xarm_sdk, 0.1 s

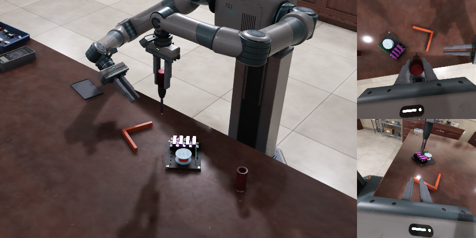R 535 -225 99, 4 88 -48, 100 -2 5, 18. L 547 -61 248, 1 -1 -100, -3 -100 1, 37. Base. Camera 1709 943 1217, -63 -50 -60, -63 77 2
right.set_servo_cartesian([534.6, -224.8, 99.4, 174.2, -61.2, 93.8])
right.set_gripper_position(117)
left.set_servo_cartesian([547.0, -60.6, 248.2, 179.7, -0.3, -1.5])
left.set_gripper_position(249)
base.move(0.0, 0.0, 0.0)

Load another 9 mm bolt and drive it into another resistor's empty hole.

right.set_servo_cartesian([533.4, -288.4, 92.0, 171.7, -52.0, 103.0])
left.set_servo_cartesian([553.3, 1.6, 236.2, 179.9, -0.2, -1.5])
left.set_gripper_position(183)
base.move(0.0, -0.1, 0.0)
